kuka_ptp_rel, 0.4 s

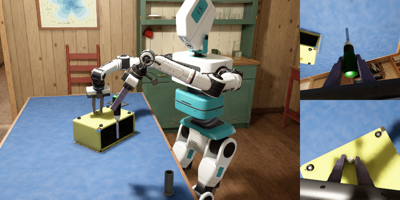R joints 90 39 -92 76 78 -104 -39, 533 -341 171, -9 -33 -94, -96 27 0, 30. L joints 98 28 -73 68 88 -80 2, 660 112 366, 42 -35 -84, 63 77 0, 38. Torso joints 357. Base. Camera 1264 1229 829, -55 -77 -33, -82 57 1

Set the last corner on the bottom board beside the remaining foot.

R: PTP_REL {A1 1.16, A2 2.72, A3 3.03, A4 3.76, A5 1.76, A6 0.56, A7 2.66}
R: GRIP(25.4)
L: GRIP(0.5)
